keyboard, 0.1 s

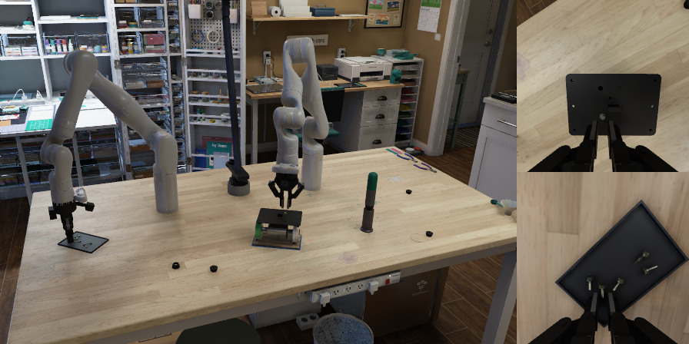R -665 863 1426, 0 100 0, 43 0 -90, 11. L 106 738 1468, 0 100 0, -99 0 15, 13. Camera 891, 0 39 92, 100 -1 0

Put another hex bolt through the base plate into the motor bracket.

R> x6
